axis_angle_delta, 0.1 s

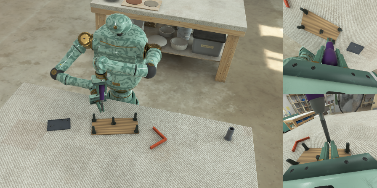R 498 -1 135, 80 55 -24, 57 -82 0, 7. L 508 6 297, 0 1 -100, 51 -86 0, 35. Base. Camera 1794 445 1441, -76 -12 -65, -21 98 7

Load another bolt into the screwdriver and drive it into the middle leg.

right position: -0.8 -0.5 -0.3; rotation: -0.02 0.48 -0.88 0.6; gripper: 0.9
left position: 0.0 0.0 0.3; gripper: 2.5
base: 0.0 0.0 0.0
